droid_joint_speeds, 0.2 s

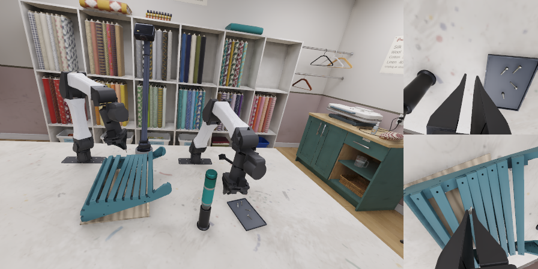R joints 48 -5 104 68 82 49, 199 -59 153, 4 27 -96, -1 96 27, 6. L joints -14 30 77 71 82 -11, 423 377 76, 8 -12 -99, -5 99 -13, 14. Camera 990 135 556, -91 18 -37, 15 98 11

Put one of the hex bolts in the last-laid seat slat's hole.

[-0.05, 0.00, 0.05, 0.55, 0.07, -0.13, 1.00, -0.09, 0.19, -0.06, -0.18, 0.24, -0.72, 0.81]
